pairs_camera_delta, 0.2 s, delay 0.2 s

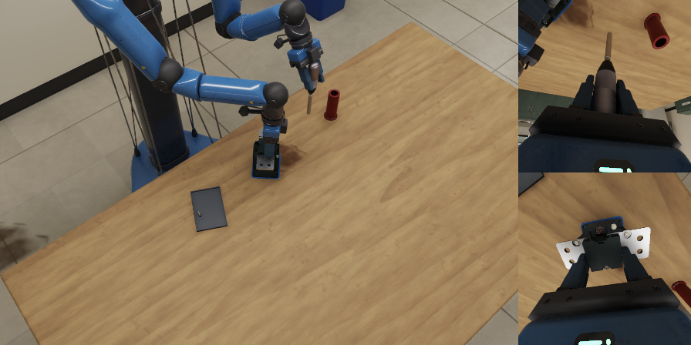R 32 -87 1601, -6 58 81, 5 -81 58, 60. L 167 -275 1542, 33 78 52, 72 -57 40, 39. Base. Camera 1359, -1 -58 -81

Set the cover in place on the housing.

R: position x=-3 y=+0 z=+1 rotation rx=+0.1 ry=-0.1 rz=+0.0 grip=-10 | L: position x=+0 y=-1 z=-1 grip=-38 | base forward=+0 left=+0 turn_left=+0.0
